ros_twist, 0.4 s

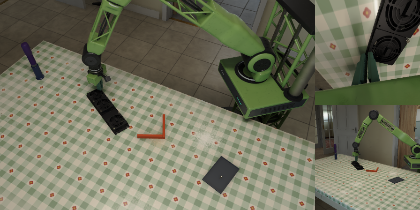R 840 -160 22, 0 0 -100, 61 79 0, 6. Base. Camera 778 847 1084, -15 -61 -78, -97 24 0

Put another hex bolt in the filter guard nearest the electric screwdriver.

twist: {linear: {x: 0.008, y: 0.008, z: 0.000}, angular: {x: -0.01, y: 0.01, z: -1.51}}
gripper: {position: 0.000}
cmd_vel: {linear: {x: 0.000, y: 0.000}, angular: {z: 0.000}}
